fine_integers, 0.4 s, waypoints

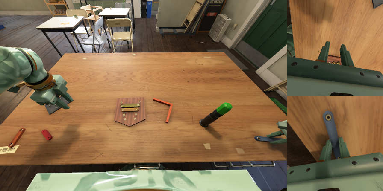R 271 -668 17, 0 0 -100, 99 -11 1, 20. L 400 338 182, 0 0 -100, 100 4 0, 29. Base. Camera 164 -1 547, 60 -1 -80, -1 -100 0
27081,-66832,1671,23320,20983,38,2025,39982,33843,18189,21784,22624,-24,2924,0,0,0

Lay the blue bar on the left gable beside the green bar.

27110,-66768,2422,23337,20992,12,1637,39995,33821,18204,21785,22625,-26,2924,1,-8,0
